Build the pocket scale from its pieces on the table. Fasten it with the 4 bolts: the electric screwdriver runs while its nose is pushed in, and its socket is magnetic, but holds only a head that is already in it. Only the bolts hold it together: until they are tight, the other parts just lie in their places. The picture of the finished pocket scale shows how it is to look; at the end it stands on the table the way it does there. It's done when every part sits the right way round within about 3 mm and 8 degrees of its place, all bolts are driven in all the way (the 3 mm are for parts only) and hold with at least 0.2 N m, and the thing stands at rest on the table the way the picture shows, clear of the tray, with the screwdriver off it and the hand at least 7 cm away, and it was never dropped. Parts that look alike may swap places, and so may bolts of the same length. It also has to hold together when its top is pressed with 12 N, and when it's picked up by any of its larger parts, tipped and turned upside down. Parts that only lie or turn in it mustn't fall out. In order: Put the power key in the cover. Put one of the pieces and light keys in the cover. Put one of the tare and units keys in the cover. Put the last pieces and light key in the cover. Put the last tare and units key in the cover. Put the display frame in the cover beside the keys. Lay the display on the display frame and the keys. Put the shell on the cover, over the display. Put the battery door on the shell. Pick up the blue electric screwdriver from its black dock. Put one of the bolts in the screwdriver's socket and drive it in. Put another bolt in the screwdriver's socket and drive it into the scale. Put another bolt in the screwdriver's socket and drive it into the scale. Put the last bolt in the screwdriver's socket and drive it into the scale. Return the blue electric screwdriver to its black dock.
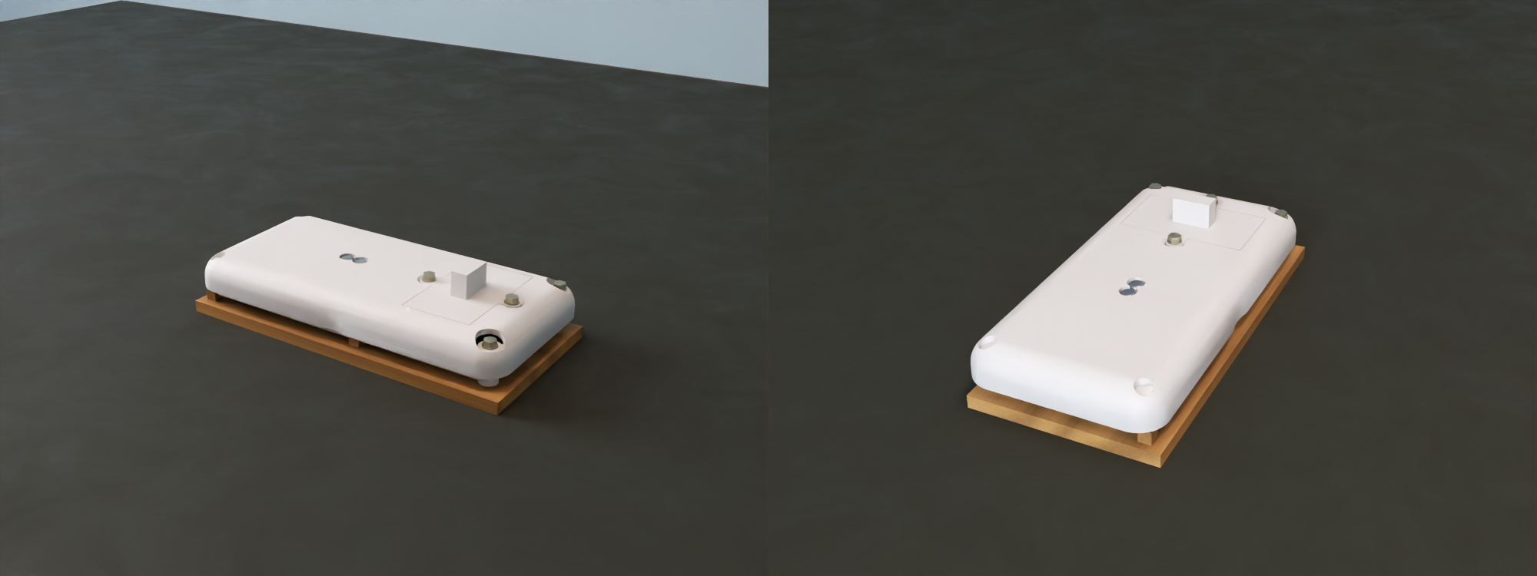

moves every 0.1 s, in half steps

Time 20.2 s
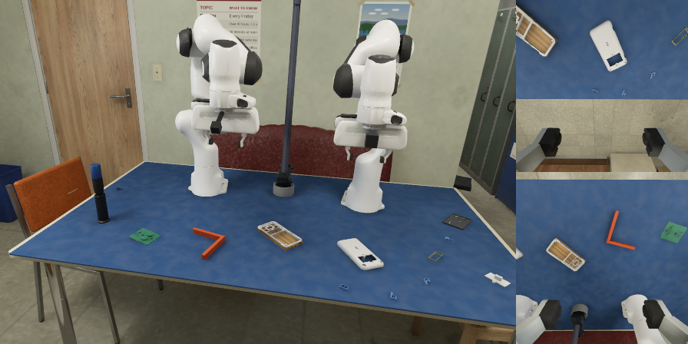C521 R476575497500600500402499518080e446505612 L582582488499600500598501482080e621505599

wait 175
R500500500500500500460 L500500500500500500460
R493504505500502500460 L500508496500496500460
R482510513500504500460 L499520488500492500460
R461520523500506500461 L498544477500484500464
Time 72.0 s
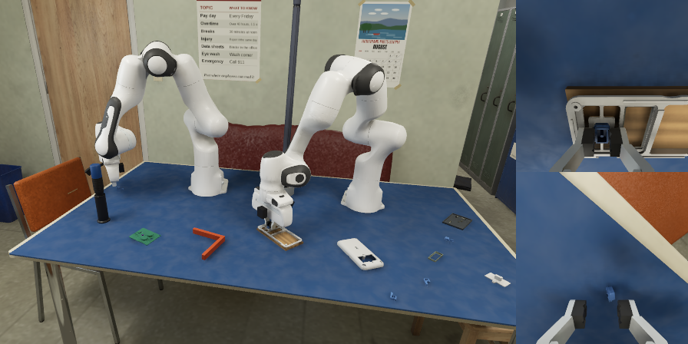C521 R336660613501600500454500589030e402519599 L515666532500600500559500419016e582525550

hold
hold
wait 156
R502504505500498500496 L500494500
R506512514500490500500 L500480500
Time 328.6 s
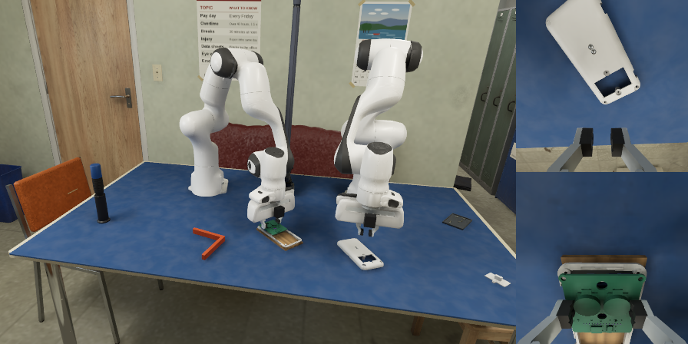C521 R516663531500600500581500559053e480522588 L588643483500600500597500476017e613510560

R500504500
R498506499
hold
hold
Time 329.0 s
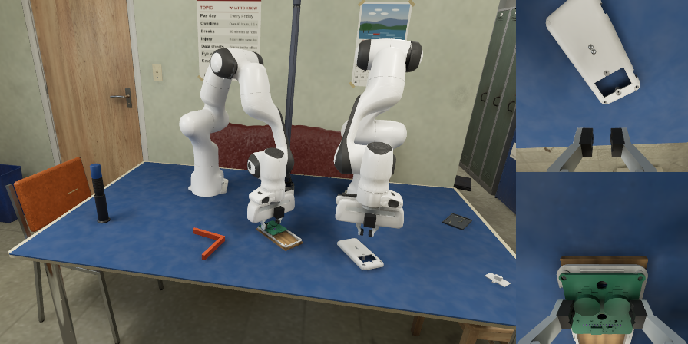C521 R516664531500600500581500559053e481522588 L588643483500600500597500476017e613510560

hold
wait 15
R500502500
R500504500
R497506501
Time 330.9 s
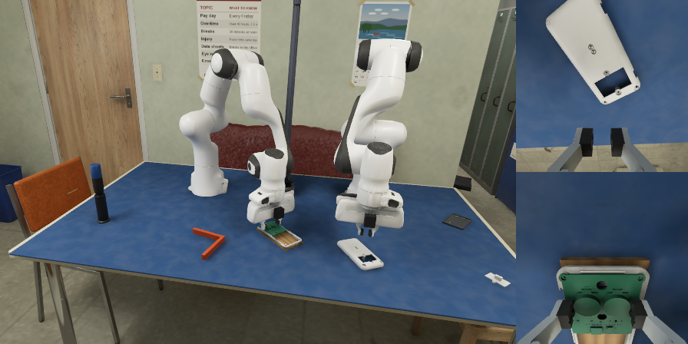C521 R516665531500600500581501559053e481522588 L588643483500600500597500476017e613510560

hold
hold
hold
hold
hold
hold
hold
hold
hold
hold
hold
hold
hold
hold
hold
hold
hold
hold
R500502500
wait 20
R500500500500500500514
R500500500500500500508
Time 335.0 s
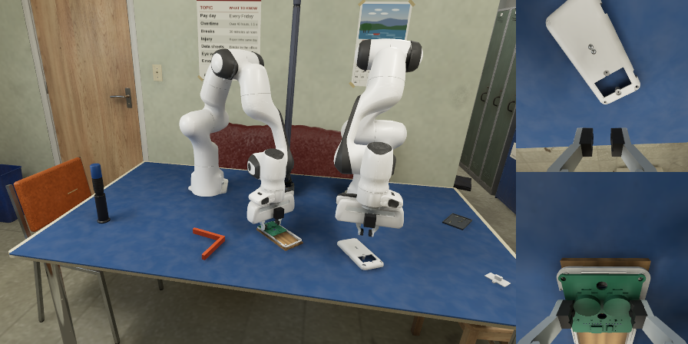C521 R515665531499600499581501559053e481522588 L588643483500600500597500476017e613510560

hold
hold
hold
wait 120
R500496500 L500500500500502500523
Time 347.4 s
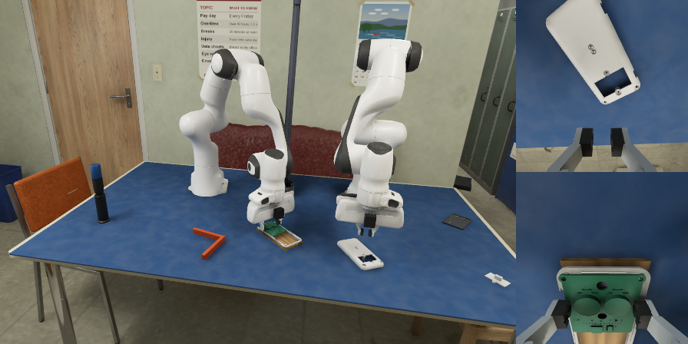C521 R515665531500600499581501559061e481522587 L588643483500600500597500476017e613510560

R499484502 L498502504500512500500
R499464502500506500500 L497502510500526500500
R496436500500522500500 L497502519500544500500
R491416500500538500500 L498504521499558502500
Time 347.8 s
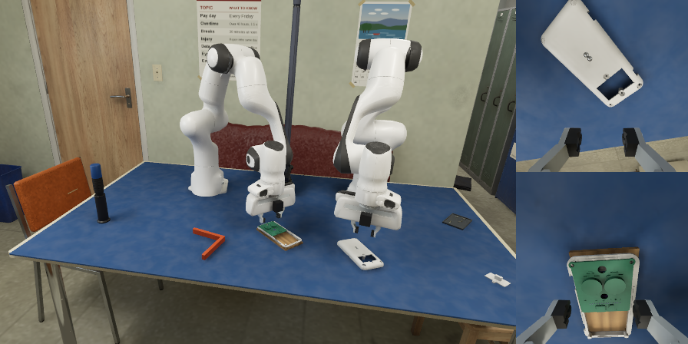C521 R515655531500600499587501550061e477518592 L588643485500600500589500454040e613510561

R490402497501550498500 L499508524500564500500
R487398500503554499500 L499510524500564500500
R484394501502556501500 L499510524500564500500
R483394503502558501500 L498512521500562500500
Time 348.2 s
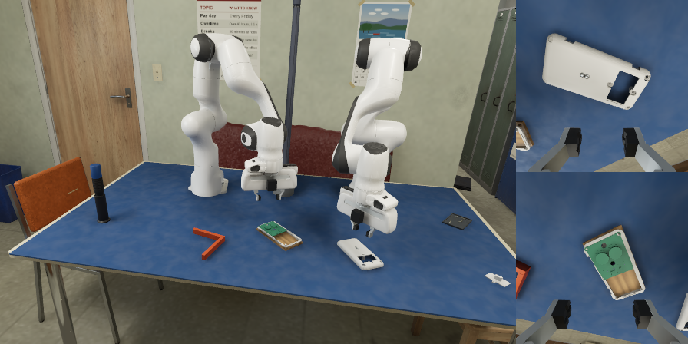C521 R512634531500600499599500513061e461509602 L588645490500600500557500418040e613509563

R482394500502558501500 L498512517500554500500
R480394499502558501500 L500512513500544500500
R476398499500560500500e416492538 L500510509500530500500
R469406500500560500500 L498506504500518500500
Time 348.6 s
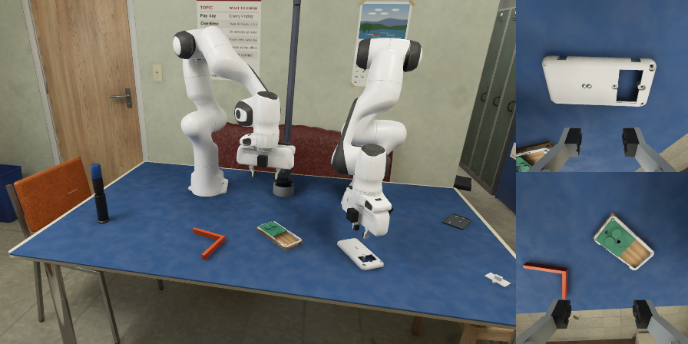C521 R507612531500600499595500469061e442505611 L587648493500600500531500405040e613509562

R455420500502562501500 L499502502
R444434501502562501500
R425456502502564501500
R409474503500562500500
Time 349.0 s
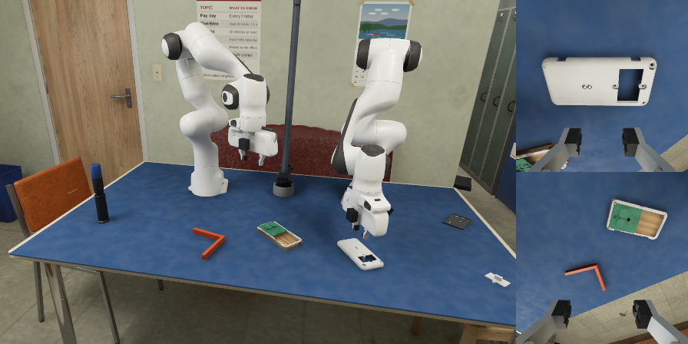C521 R494600531499600499571500430061e429506621 L587648493500600500529500404040e613509562

R400488503500560500500
R395494503502558501500
R393496504502558501500
R393496504500556500500
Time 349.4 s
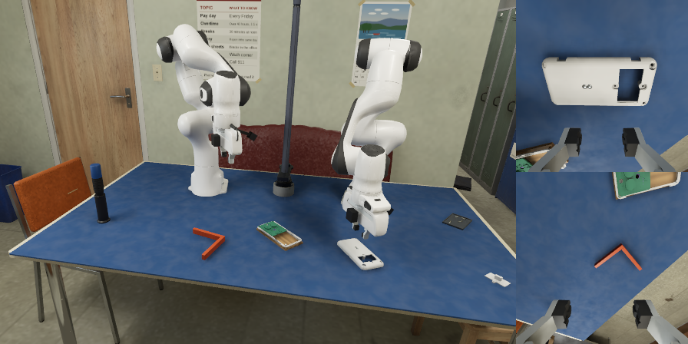C521 R472599533500600500535500406061e421508632 L587648493500600500529500404040e613509562

R394496505500556500500 L500500500
R394498505502558501500
R393500504501558503500e498512544
R391502503501558503500
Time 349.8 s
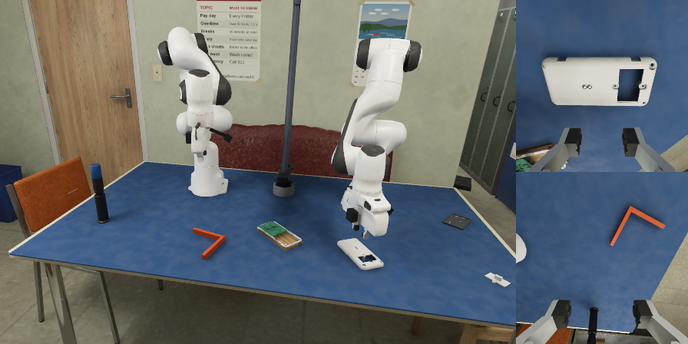C521 R450599534500600500493500400061e419512643 L587648493500600500529500404040e613509562

R394502502501556503500
R394502502501556503500
R392502501499558502500
R392504501499558502500
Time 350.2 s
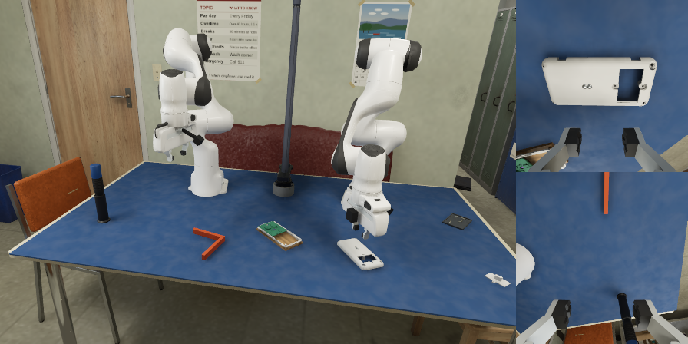C521 R427599535500600500453500412061e422512649 L587648493500600500529500404040e613509562

R394504505500558500500
R396504506502558501500
R396502506501558503500
R395500503501556503500e513490482
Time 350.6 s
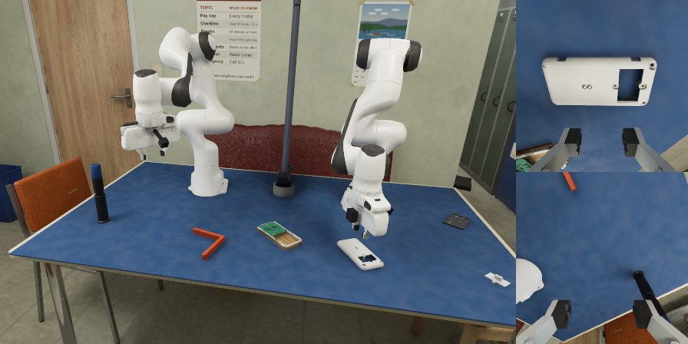C521 R406600536500600501421500439061e427511648 L587648493500600500529500404040e613509562

R393500504499556502500
R393500504499558502500
R394498505499558502500
R396498506500558500500
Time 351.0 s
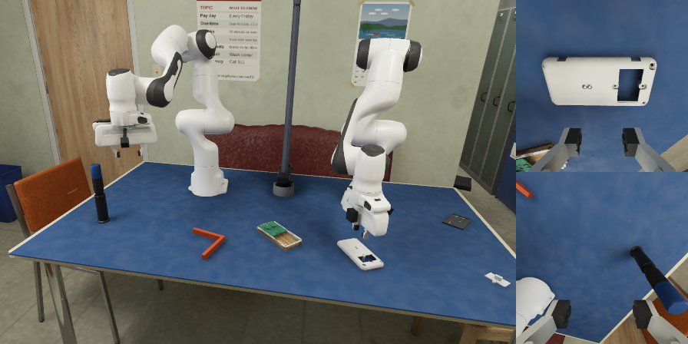C521 R384600538500600500403500477061e429509642 L587648493500600500529500404040e613509562

R394500505502556501500
R394502502501556503500
R395504503501556503500
R401506506499554502500
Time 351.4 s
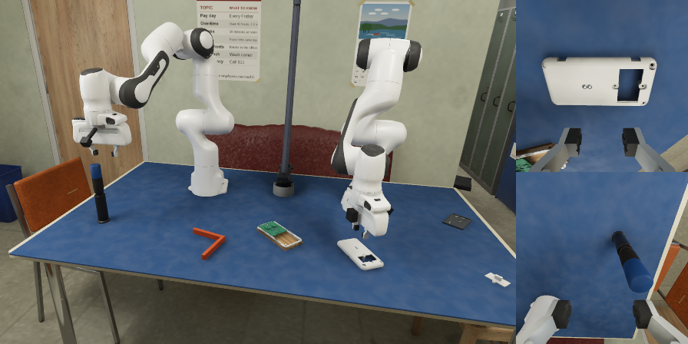C521 R362600539501600501402500519061e429506630 L587648493500600500529500404040e613509562

R418512503499544502500
R436514502499534502500
R458512499501522503500
R474508498501514503500
